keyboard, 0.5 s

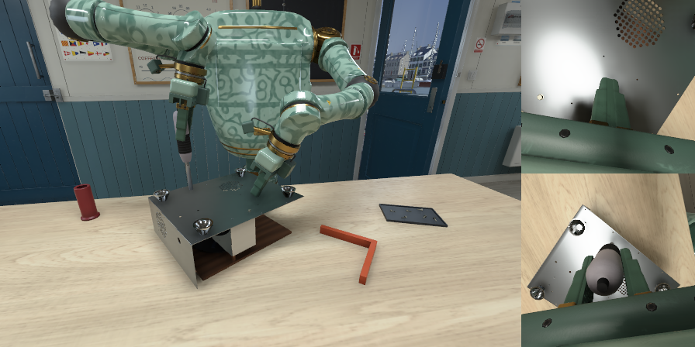R -185 112 576, -24 97 2, -1 -2 100, 31. L -12 244 535, -43 88 21, 47 2 88, 0. Base. Camera 364, 0 35 94, 100 1 0

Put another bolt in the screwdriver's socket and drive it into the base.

R> d3 s2 q13 x10
